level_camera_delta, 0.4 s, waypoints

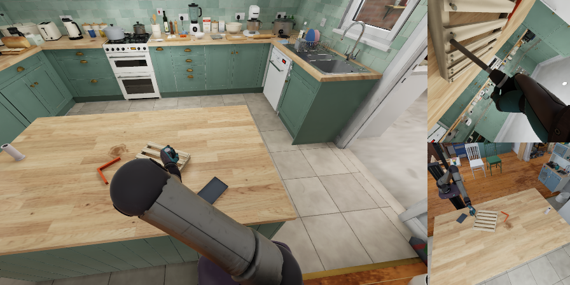R -183 620 566, 39 12 91, -92 14 37, 0, tips 35 64 102, 20 38 67, 5 37 67, -10 33 63, -22 32 60. Base. Camera 807, 0 71 71, 100 0 0

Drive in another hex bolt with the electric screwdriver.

R501503500501500500500t500500501i501508490m500510492r499510492l499509487 B500501500
